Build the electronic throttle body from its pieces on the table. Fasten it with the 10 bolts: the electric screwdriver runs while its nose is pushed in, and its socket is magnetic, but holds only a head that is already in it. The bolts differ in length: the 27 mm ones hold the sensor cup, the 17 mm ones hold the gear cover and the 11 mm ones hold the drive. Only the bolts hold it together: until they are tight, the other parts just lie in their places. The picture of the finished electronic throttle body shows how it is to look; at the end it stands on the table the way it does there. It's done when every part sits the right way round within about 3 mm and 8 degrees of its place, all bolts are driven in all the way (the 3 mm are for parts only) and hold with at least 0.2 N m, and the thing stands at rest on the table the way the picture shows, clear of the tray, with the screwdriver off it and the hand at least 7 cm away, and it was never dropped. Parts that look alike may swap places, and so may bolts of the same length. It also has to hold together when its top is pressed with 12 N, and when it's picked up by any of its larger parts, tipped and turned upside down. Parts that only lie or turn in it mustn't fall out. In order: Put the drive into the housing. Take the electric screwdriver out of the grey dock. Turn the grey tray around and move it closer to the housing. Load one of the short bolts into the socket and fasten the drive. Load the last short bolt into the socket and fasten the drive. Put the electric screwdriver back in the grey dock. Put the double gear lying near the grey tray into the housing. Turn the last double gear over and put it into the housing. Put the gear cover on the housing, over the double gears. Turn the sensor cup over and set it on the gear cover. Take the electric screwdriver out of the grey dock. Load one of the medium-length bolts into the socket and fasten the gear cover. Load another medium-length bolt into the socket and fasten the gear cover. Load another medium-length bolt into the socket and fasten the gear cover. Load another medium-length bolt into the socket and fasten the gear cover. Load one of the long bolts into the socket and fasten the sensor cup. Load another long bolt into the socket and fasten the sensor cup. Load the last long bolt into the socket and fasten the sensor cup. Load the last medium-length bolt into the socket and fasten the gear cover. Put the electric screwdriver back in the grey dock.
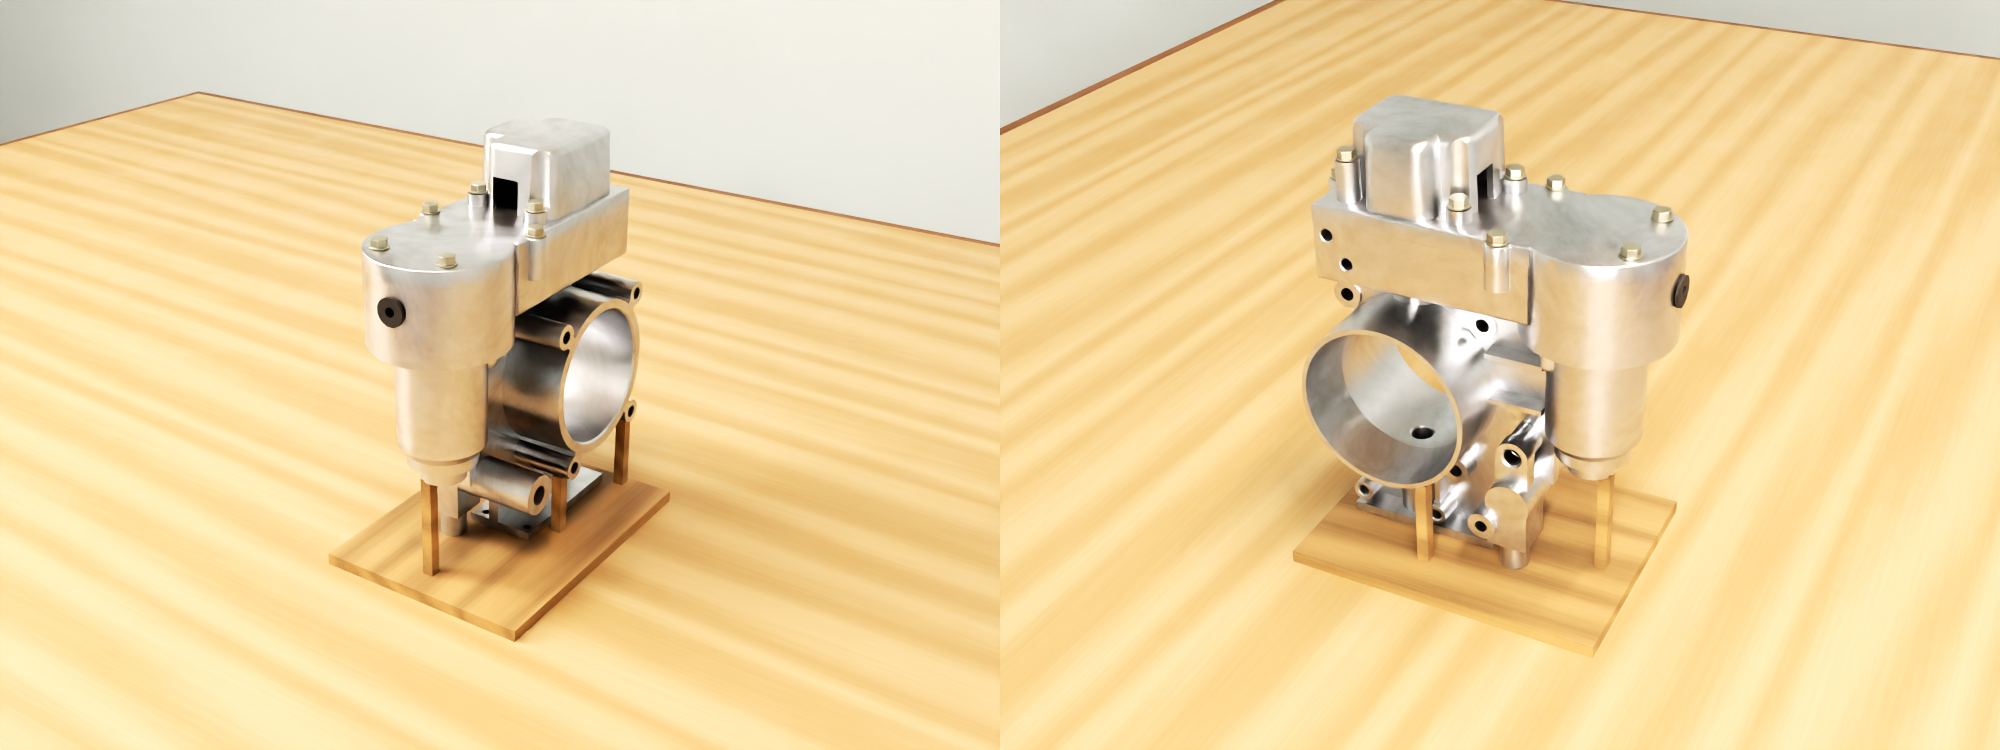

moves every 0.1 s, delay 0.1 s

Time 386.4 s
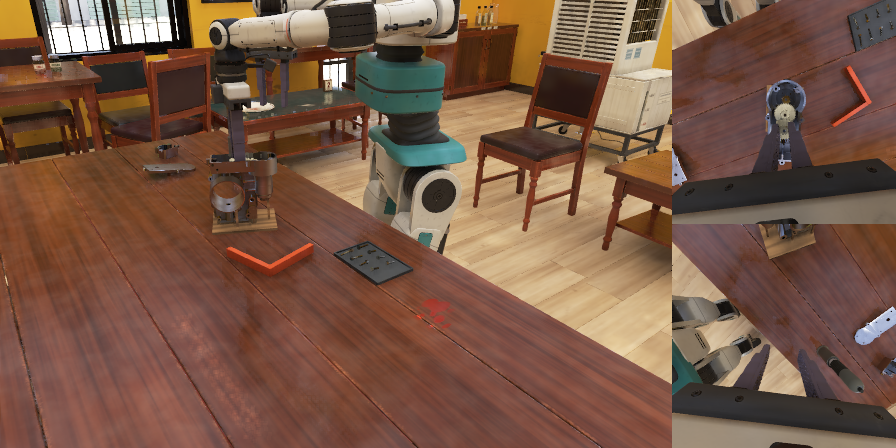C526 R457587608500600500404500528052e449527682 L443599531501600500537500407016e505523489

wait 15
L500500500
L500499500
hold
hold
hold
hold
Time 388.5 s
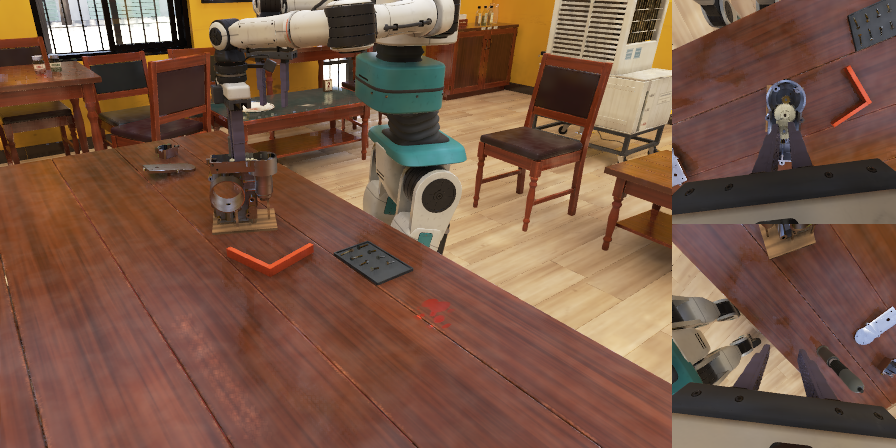C526 R457587608500600500404500528052e449527682 L443599531501600500537500407016e505523489

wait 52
L500500500500500500515
L500500500500500500505
hold
hold
hold
hold
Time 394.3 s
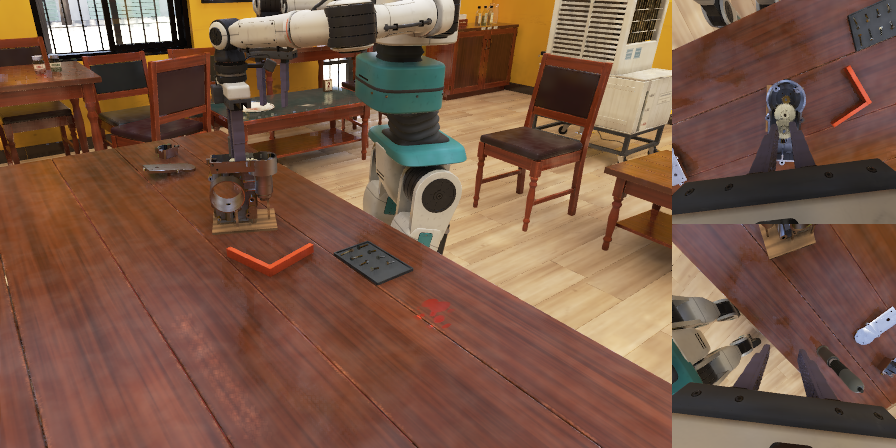C526 R457587608500600500404500528052e449527682 L443599531501600500537500407021e505523489

R499500502500500500504 L500499500
R497498507500502500500 L500496500
R493496513500505500500 L500490500
R486494521500508500500 L500483500
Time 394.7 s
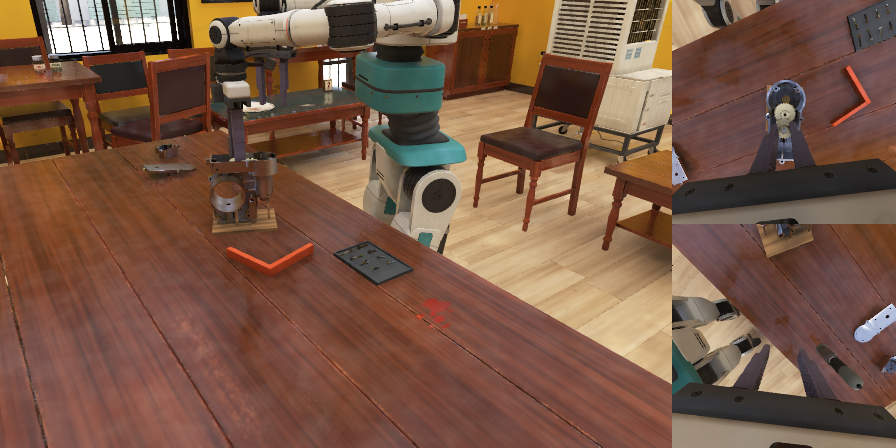C526 R456586610500600500405500530052e449527684 L443597531501600501537500407021e505522489

R480492529500511500506 L500478500
R477490536500512500500 L500476500
R477491540501513500503 L500477500
R477496540501514500500 L500484501
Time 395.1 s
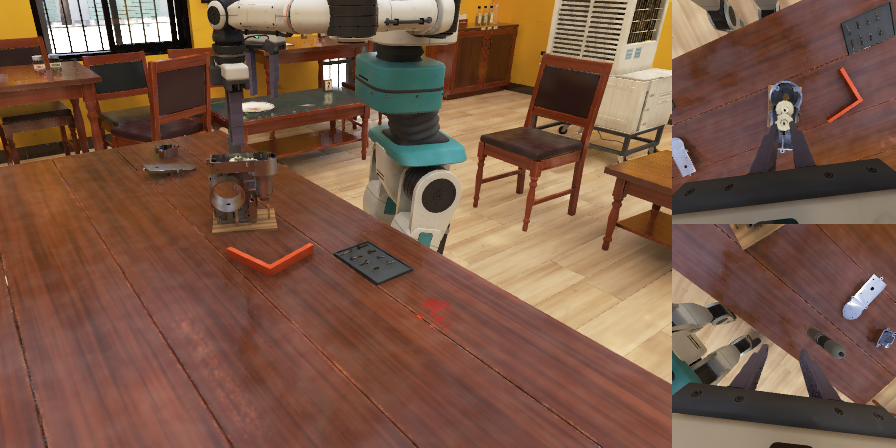C526 R447582624500600500411500545061e453525696 L443588531500600501537500407021e505519489

R477503539500514500503 L500491501
R478511539500513500500
R479516538501513500503 L500499500
R480520536501513500500
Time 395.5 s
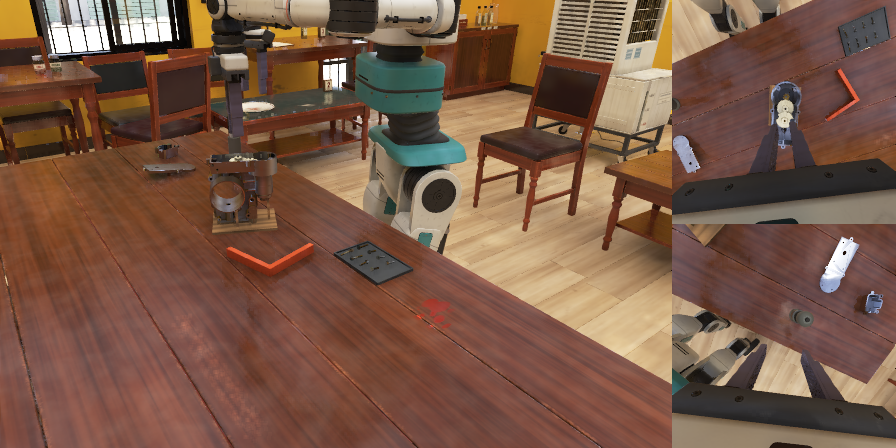C526 R438585642500600500422500563067e461525711 L443584532500600501537500407021e505517489

R480521535500513500500
R479521536500513500500
R476520538500513501505
R476519538501513501500
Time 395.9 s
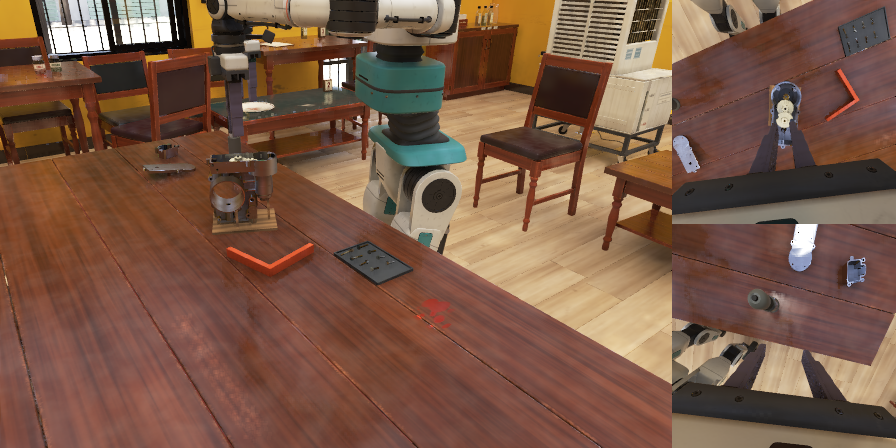C526 R429594658501600500437501578072e469528720 L443584532501600501537500407021e505517489

R476520537501514500503e510500510
R476521535500513500500
R477521535500513501500
R479521536500513501500
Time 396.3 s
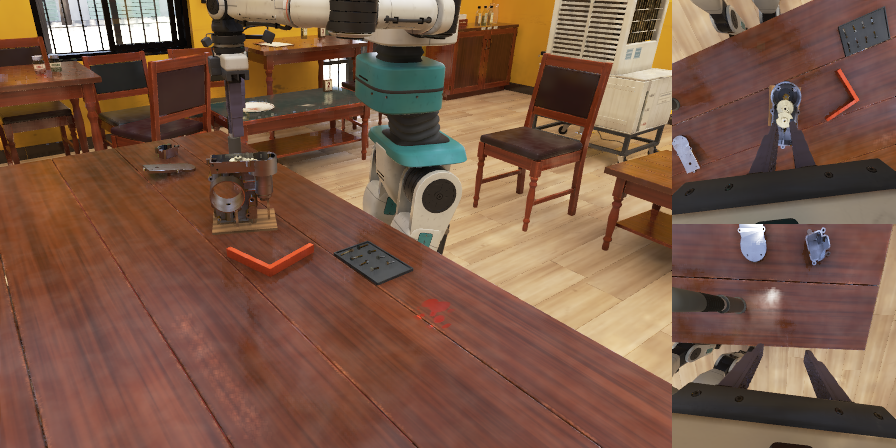C526 R418603674501600500454501589075e473529724 L443584532501600501537500407021e505517489

R479521536500513501500
R478520536501513501500
R477519534501513501504
R480518531500512500500
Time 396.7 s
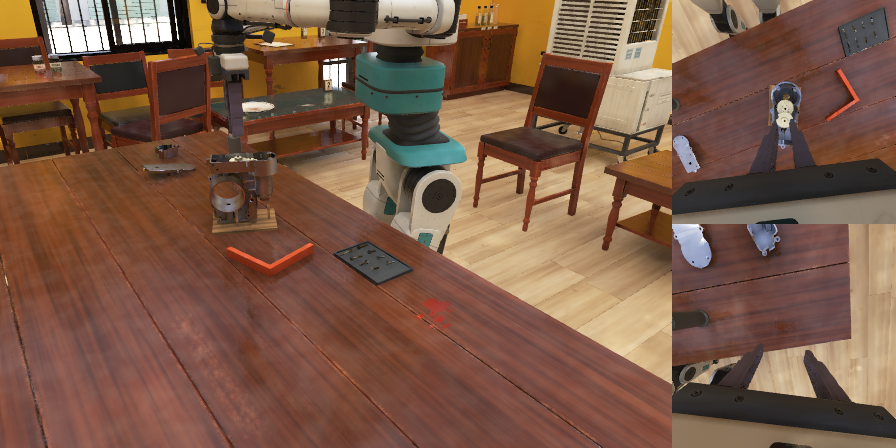C526 R409613691501600500473500596075e475531725 L443584532501600501537500407021e505517489

R484515526500510500500
R489510518501506501500
R493505510501503501497
R496501505
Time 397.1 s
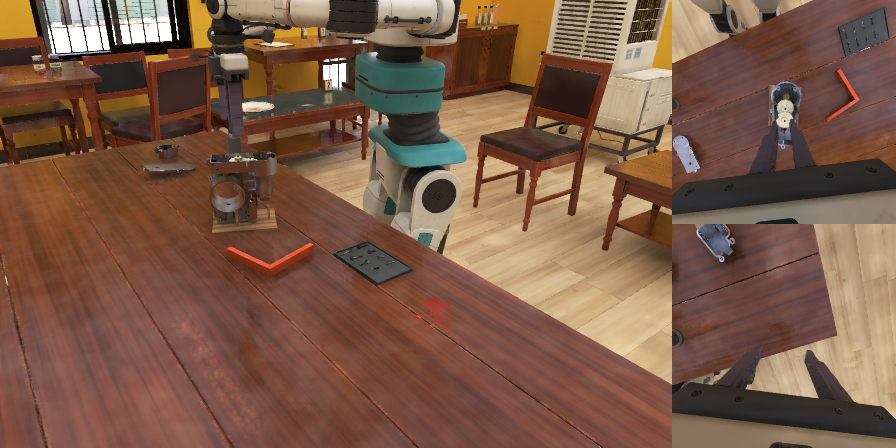C526 R403618701501600500486500599079e473534723 L443584532501600501537500407021e505517489

R499500501500501501500
hold
hold
hold
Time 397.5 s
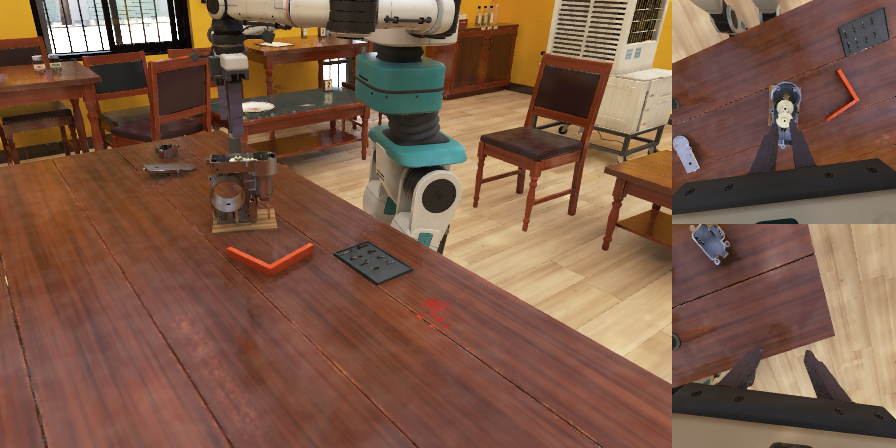C526 R403618702500600500487500599076e473534723 L443584532501600501537500407021e505517489

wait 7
R499499499 L500499499 B500500505
R495499493500498500500 L504500495500499500500 B500500516
R490500481500496500500 L510500487500497500500 B500500531
R486500472501495500500 L515501481501495500500 B500500545
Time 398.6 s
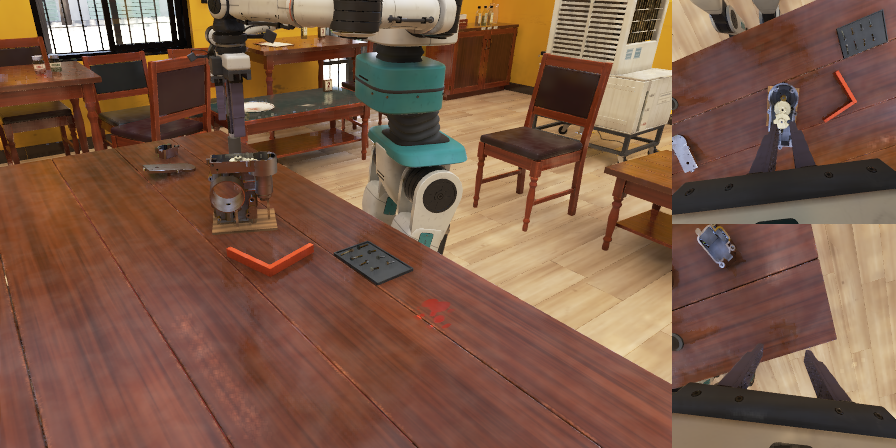C526 R400618698500600499484501599076e470534720 L446584529501600500540500408021e508517488

R486499468501495500500 L518500480501494500500e522497487 B500500556
R489499470500495500500 L518500483500494500500 B500500564
R493500475500496500500 L515500487500496500500 B500500568
R496501482500497500500 L512501492500497500500 B500500570
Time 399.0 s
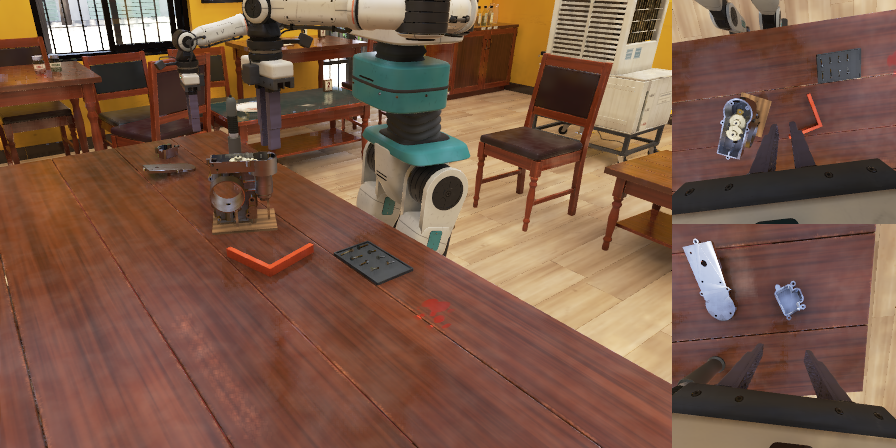C526 R383618658501600500460501592076e447535695 L469584505500600501561501421021e539516478

R497500490500498501500 L507500496 B500500569
R499499497 L502499499 B500500565
R500500506500501501500 L496499502500501499500 B500500557
R500500516500503500500 L489500505500502499500 B500500546
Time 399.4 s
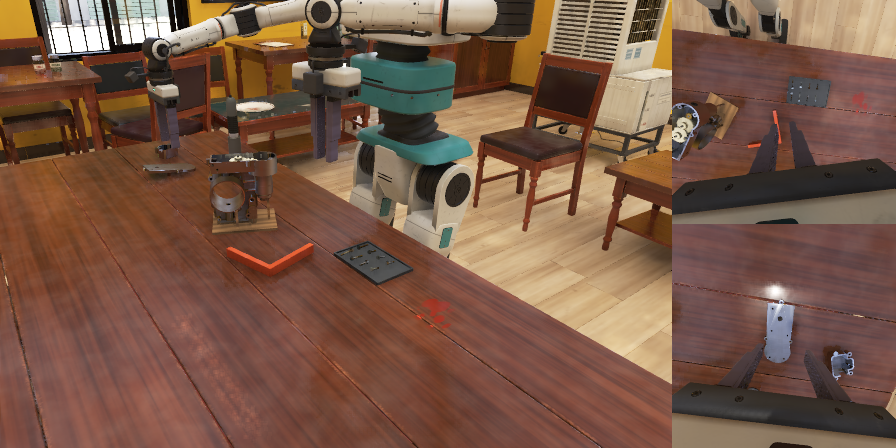C526 R377618616500600500439500580076e430536667 L497584489499600501578501438021e571517478

R499501524500504500500 L483500507500504499500 B500500533
R499501530500505500500 L479500509500505500500 B500500519
R499500534499505500500 L476500510500505500500
R499500533499505500500 L476500510499505500500
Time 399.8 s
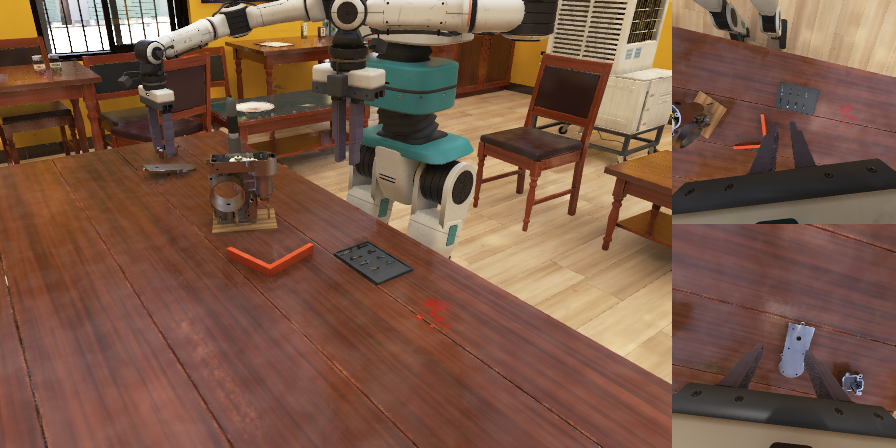C526 R377618606500600501435499576076e426535661 L503584486500600501582501442021e578517481

R500500525500504500500 L482499508499504500500
R501500513500502499500 L491500503500503500500
L497500500
R500500501 L499500500
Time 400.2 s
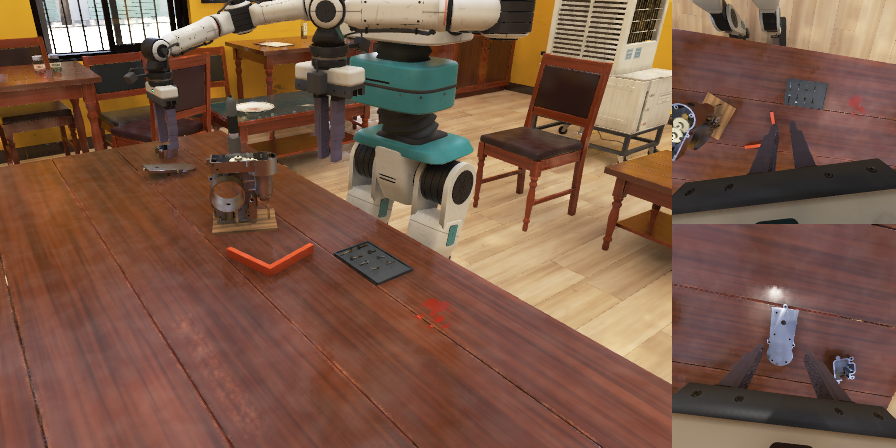C526 R377618618500600500440500580076e428534670 L496584489501600501578500437021e570517482

L499500501
hold
hold
R500500500
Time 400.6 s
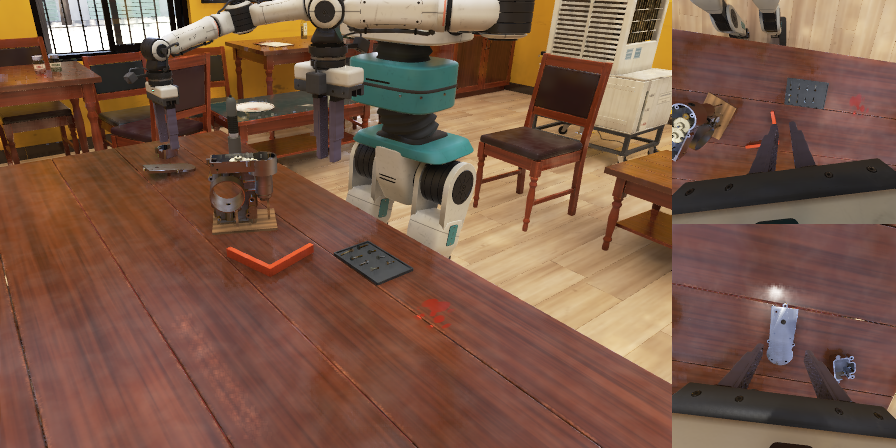C526 R377618618501600500440500580076e428534670 L495584489500600501578500437021e570517482

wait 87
R500502499499500501500
R499506496498499504500
R497514494497498507500
R496523491496498510500
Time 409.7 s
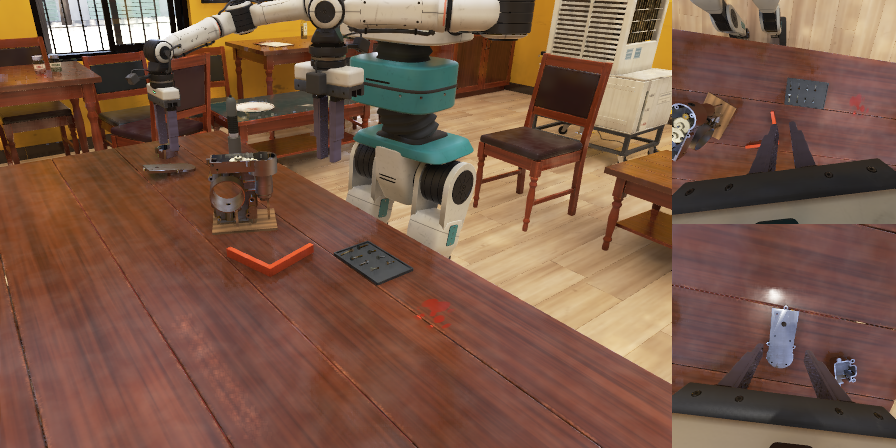C526 R377620617496600498439499579076e428534671 L495584489500600501578500437021e570517482

R497526491496498510500
R497521494497499507500
R497516497498500504500
R498514498
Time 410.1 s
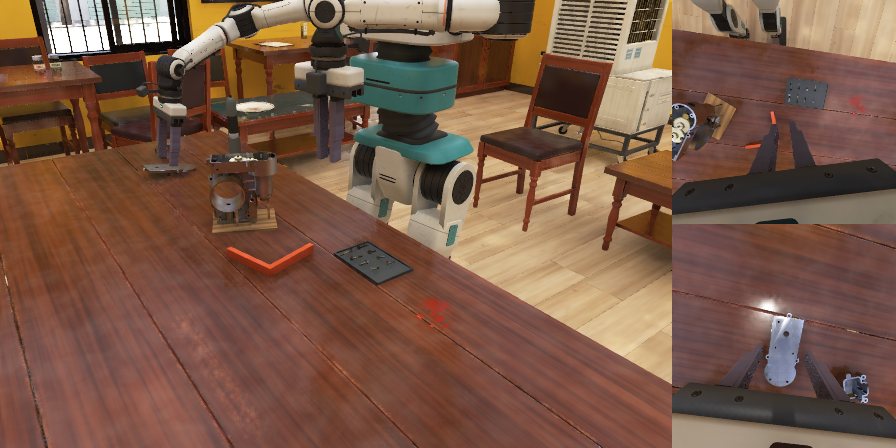C526 R375630614484599494438495578076e430537673 L495584489500600501578500437021e570517482

R499512499
R499508499
R499504500
hold
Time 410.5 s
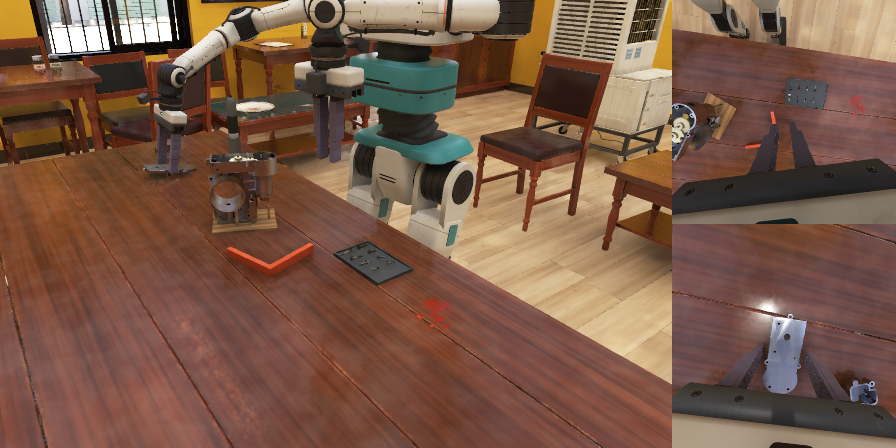C526 R374635613483598493438495578076e430539672 L495584489500600501578500437021e570517482

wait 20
R500500500500500500460
R500500500500500500460
R500500500500500500460
R500500500500500500460
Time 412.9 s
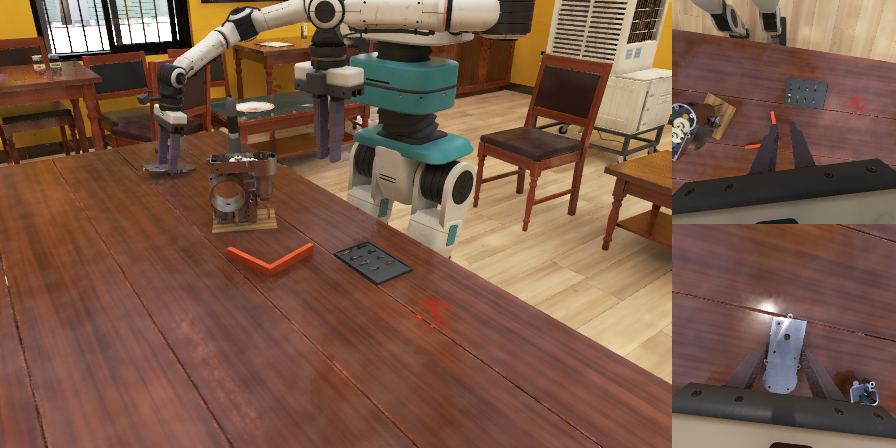C526 R374635613483598493438495578058e430539671 L495584489500600501578500437021e570517482

R500500500500500500490
R500500500500500500490
R500500500500500500490
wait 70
R500497500
R500493500
R501485498
R503479495500501499500
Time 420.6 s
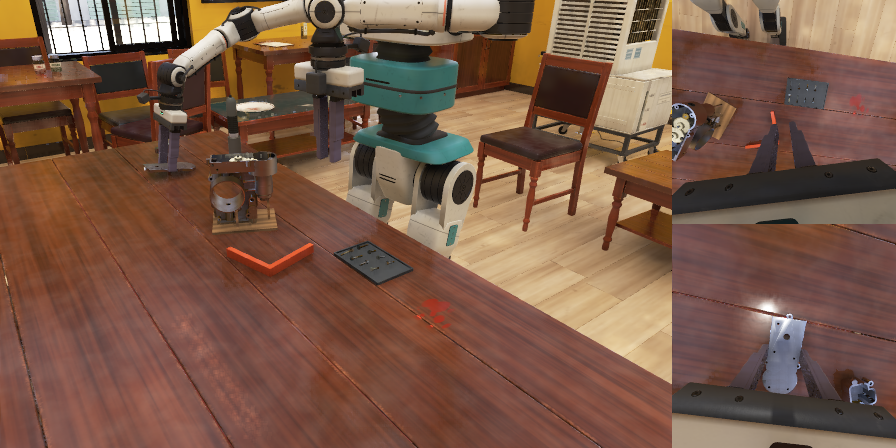C526 R374634613483598493438495578058e430539672 L495584489500600501578500437021e570517482

R510476490500502499500
R518475484500503498500
R524474477500505498500
R529476473500506497500
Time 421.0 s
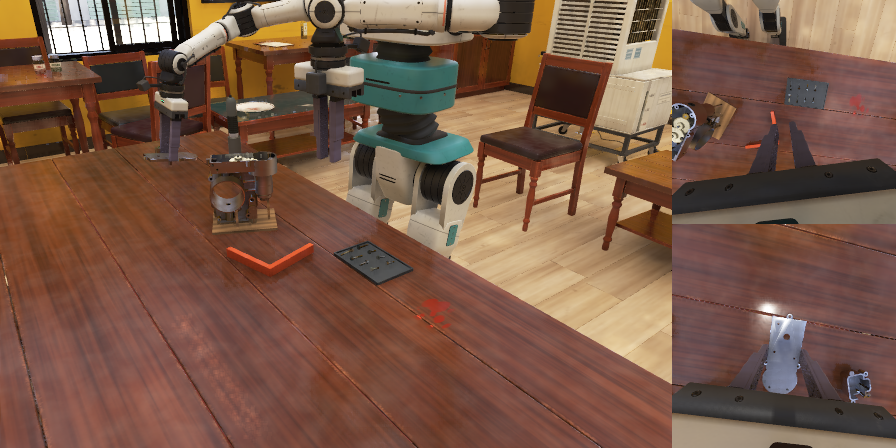C526 R379624609484599493440496580058e430536673 L495584489500600501578500437021e570517482

R531478471500506497500
R531479470500506497500
R530479470500506497500e494495481
R529477470500506497500
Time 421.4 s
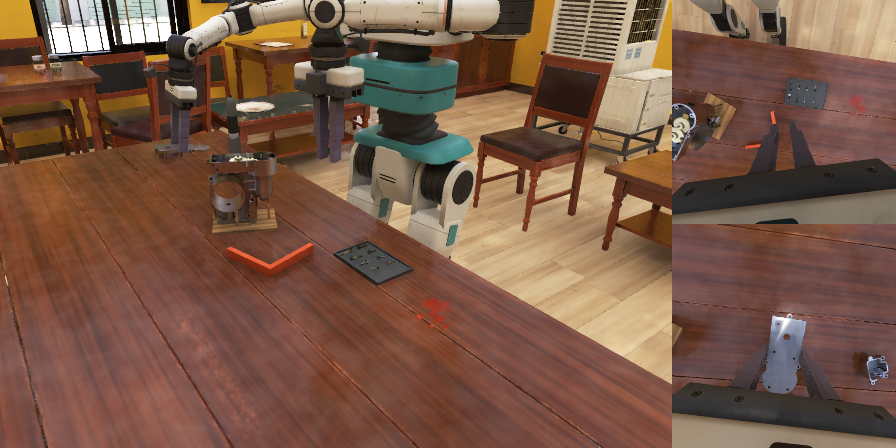C526 R392613596487599495448498585058e428534669 L495584489500600501578500437021e570517482

R528476471501507497500
R528477471501507497500
R529478470500506497500
R530478469500506498500
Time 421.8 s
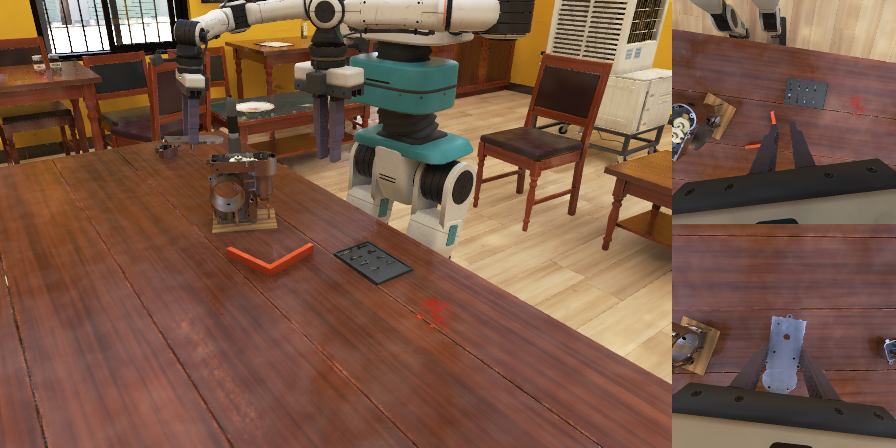C526 R404603583491600496457499590058e425532659 L495584489500600501578500437021e570517482

R532479470500506498500
R531478471500506497500
R530478472501506497500
R529478471501506498500
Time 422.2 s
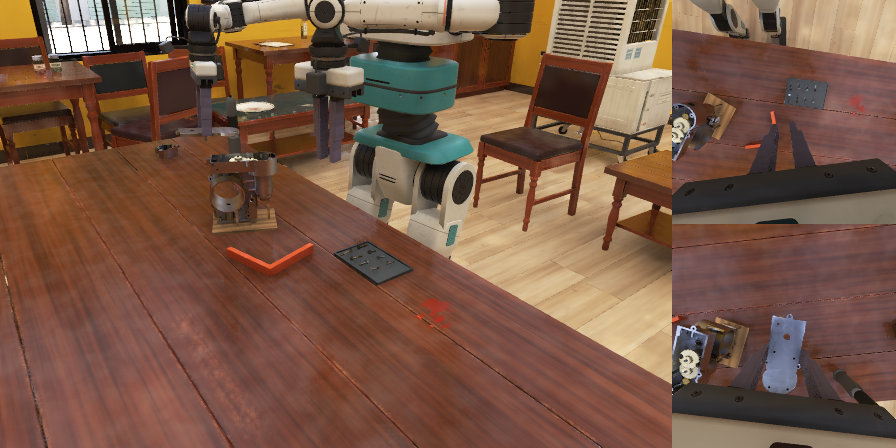C526 R417593569494600497466501594058e424531646 L495584489500600501578500437021e570517482

R529482469501507498500
R531486468500507497500
R530492470500506498500
R529497473500505498500
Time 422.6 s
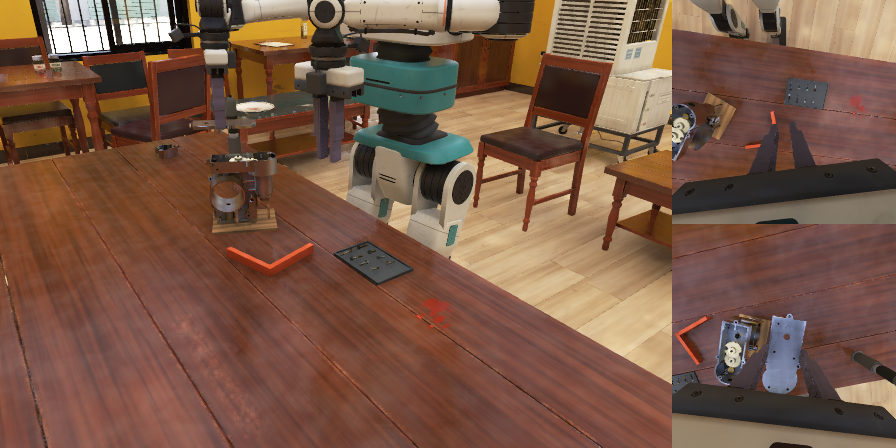C526 R430585555498600499476500597058e425529630 L495584489500600501578500437021e570517482

R522501479500504498500
R513501487500503499500
R506501494
hold
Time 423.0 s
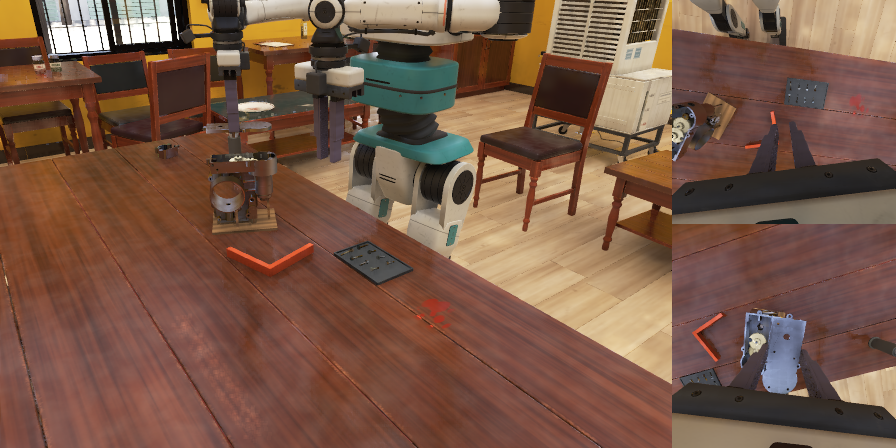C526 R440585546500600500482500598058e428529619 L495584489500600501578500437021e570517482

hold
hold
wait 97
R500500499
R502502492
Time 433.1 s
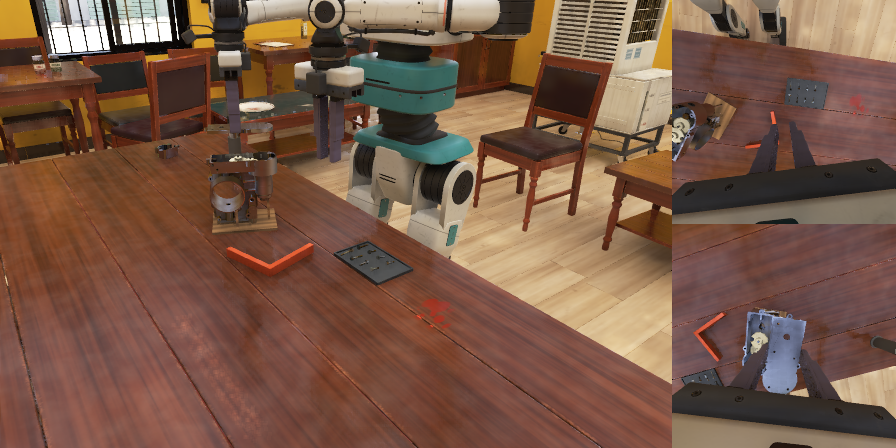C526 R440585545500600500482500598058e429529619 L495584489500600501578500437021e570517482

R505505483
R507508477
R506509474
R505510477500500500500
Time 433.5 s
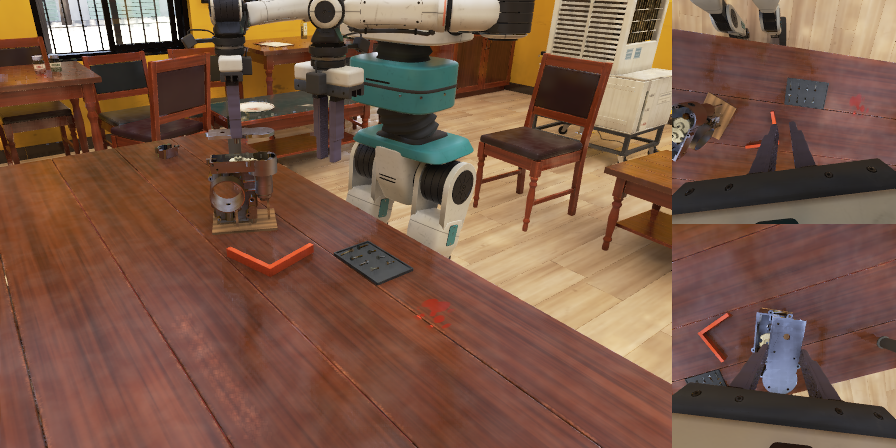C526 R442587539500600500483500598058e431529613 L495584489500600501578500437021e570517482

R504510483
R502511490
R500511496
R499509500
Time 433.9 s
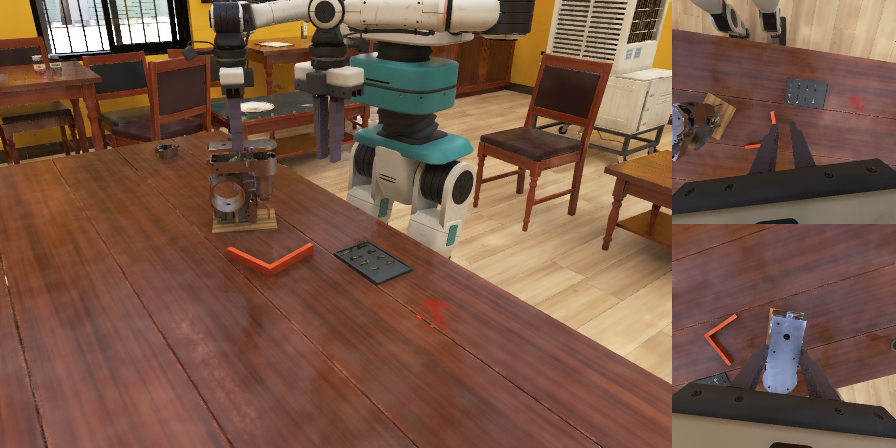C526 R444592531500600501483499598058e436531605 L495584489500600501578500437021e570517482

R499506501
R500503501
R500502500
R501502500
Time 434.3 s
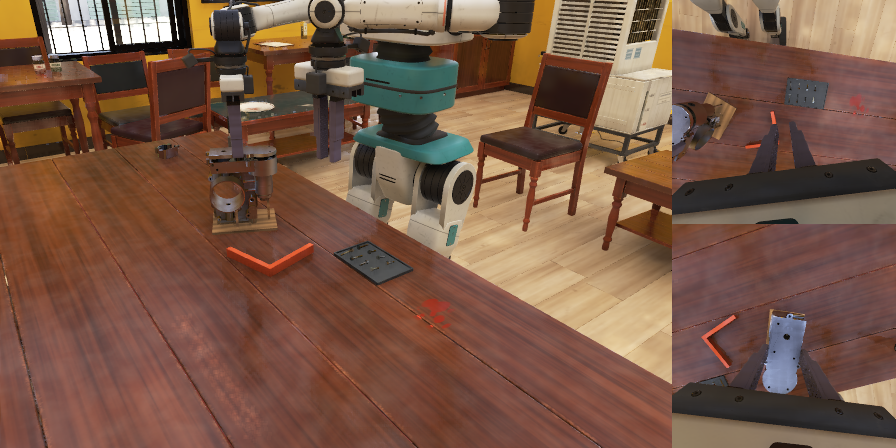C526 R443595531500600500483500598058e436532606 L495584489500600501578500437021e570517482

R501502500
hold
hold
hold
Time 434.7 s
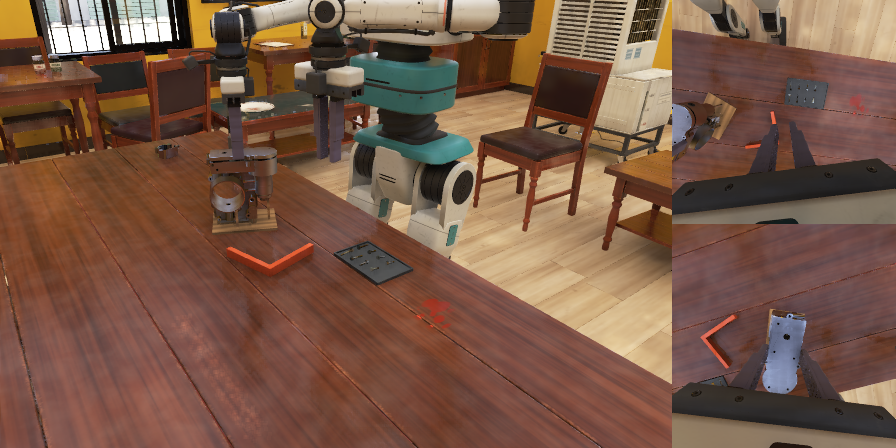C526 R443596531500600500483500598058e436533606 L495584489500600501578500437021e570517482

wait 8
R500501500
R500502501
R500503501
R501502500
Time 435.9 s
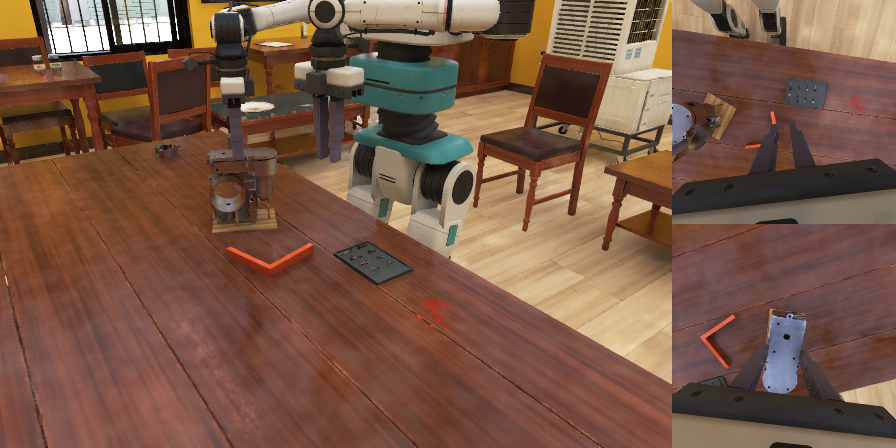C526 R443596531500600500483500598058e436533606 L495584489500600501578500437021e570517482

R501503500
hold
R501504500
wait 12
R501503500
R501502500
R501500500
R500498500
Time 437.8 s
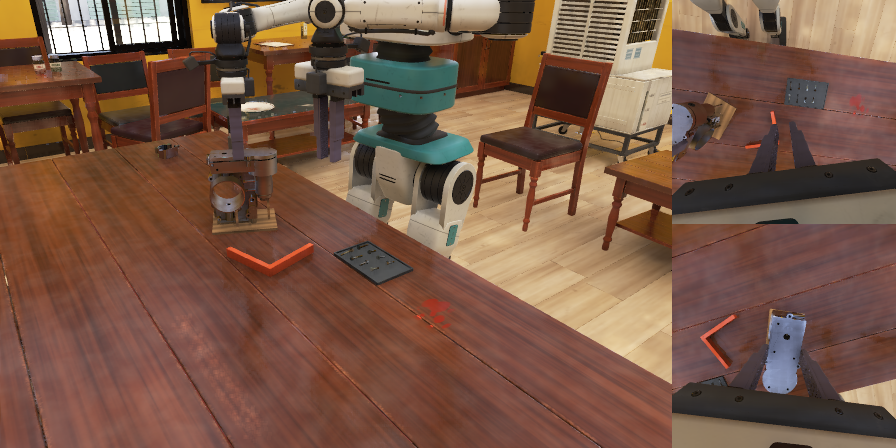C526 R443596531500600500483500598058e436533606 L495584489500600501578500437021e570517482

R500496500
R500497500
R499501500
R499503500
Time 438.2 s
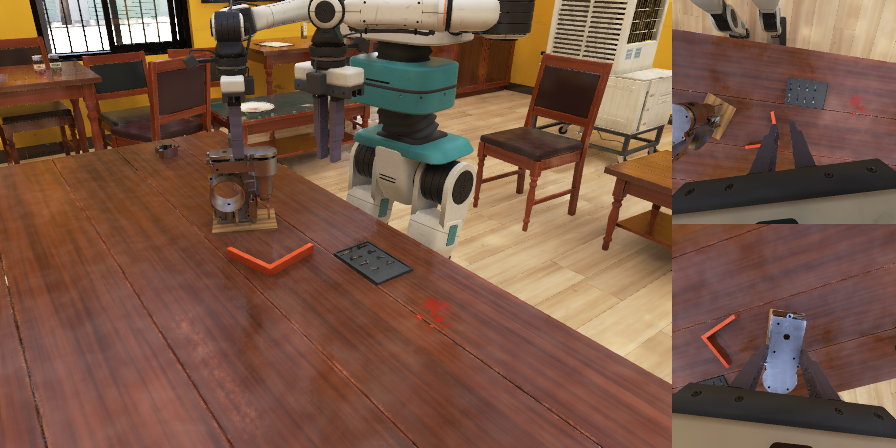C526 R444596531500600500483500598058e436532606 L495584489500600501578500437021e570517482

R500503500
R500502499
R500502499
R500502500
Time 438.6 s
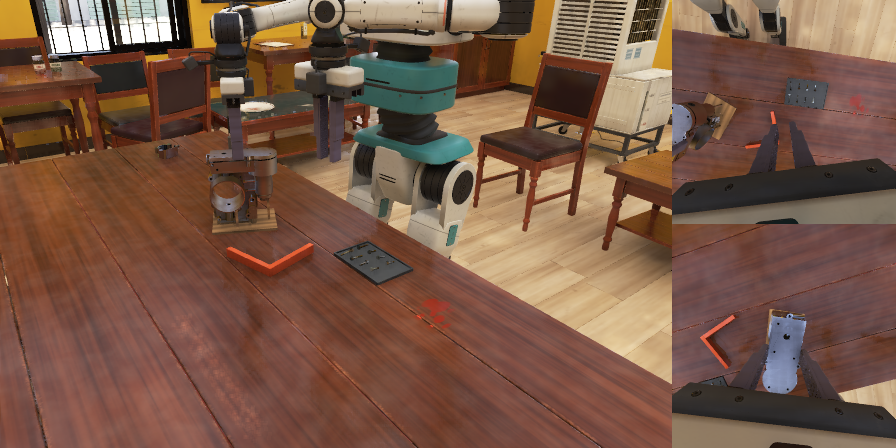C526 R443597531500600500483500598058e436533606 L495584489500600501578500437021e570517482

hold
hold
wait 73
R500500500500500500514
R500500500500500500510
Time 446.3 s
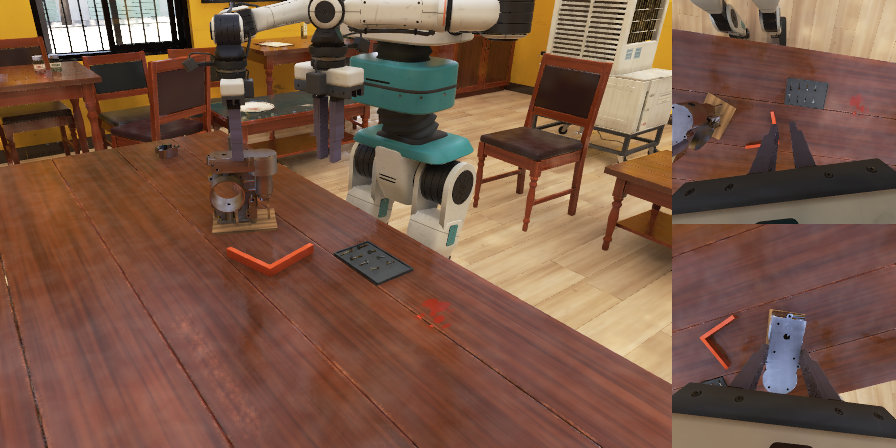C526 R443597531500600500483500598058e436533606 L495584489500600501578500437021e570517482

hold
hold
R500498500
R500494500
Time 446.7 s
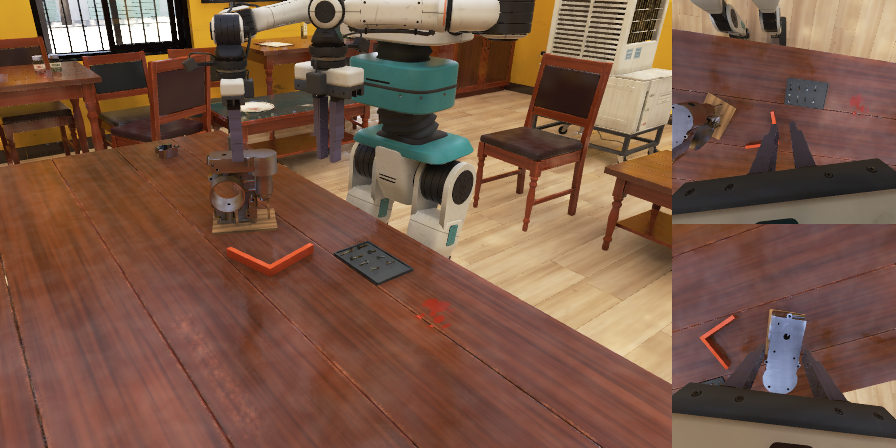C526 R443597531500600500483500598068e436533606 L495584489500600501578500437021e570517482

R499488501
R498483504500499500500
R494483510500498500500
R487487520500497500500
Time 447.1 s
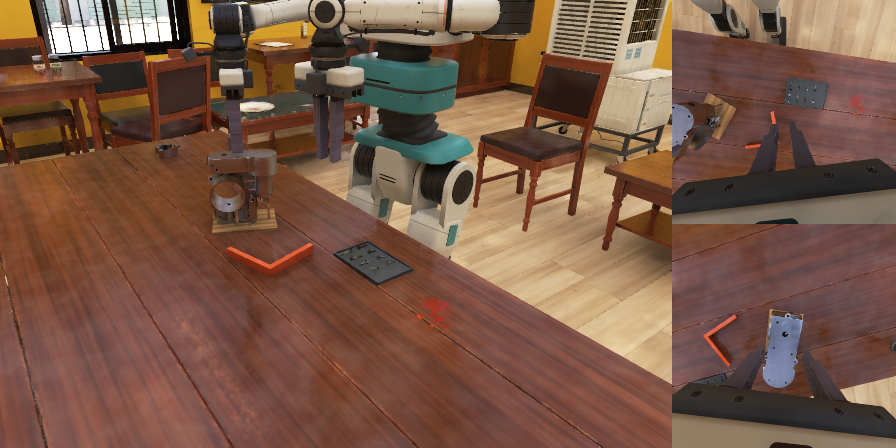C526 R443591532500600500481500598068e435531606 L495584489500600501578500437021e570517482

R481493528500495500500
R476499534501493500500
R474503539501492499500
R474506541500492499500
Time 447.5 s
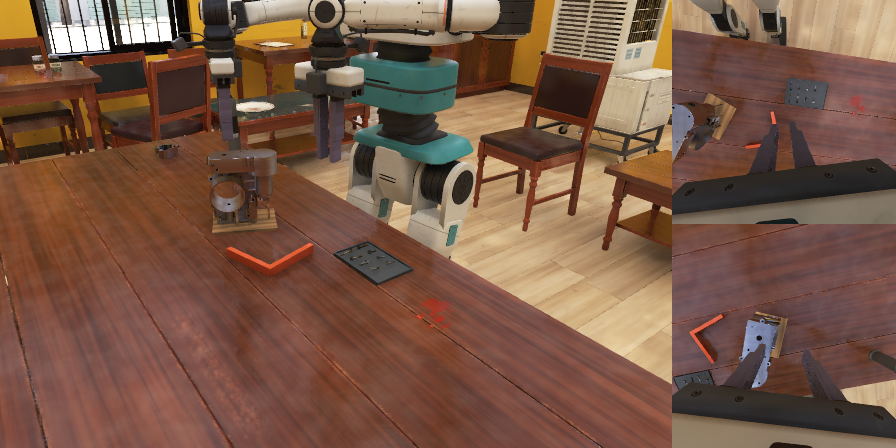C526 R434589546500600500473500596068e429530618 L495584489500600501578500437021e570517482

R474507542500493500504
R474509542501493500500
R474510541501493500500
R474510540501493500500e497498539
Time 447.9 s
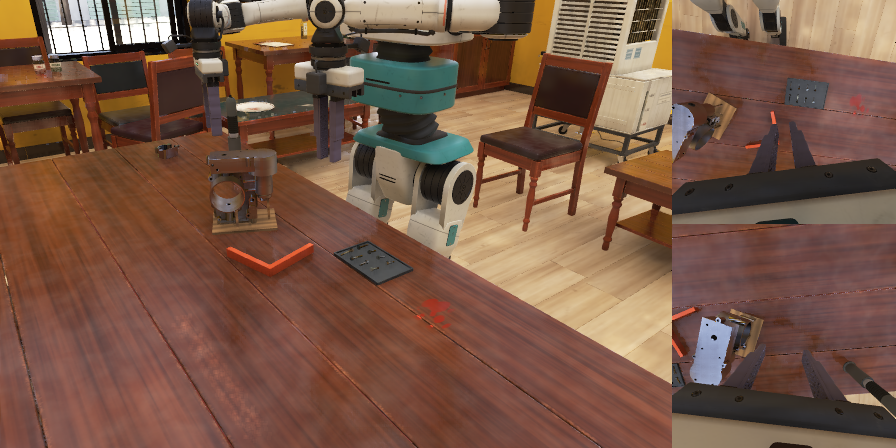C526 R423592565500600500462500593070e424531637 L495584489500600501578500437021e570517482

R473510540500493500497
R472510539500493500500
R472511540501493500500
R473510540500493500500
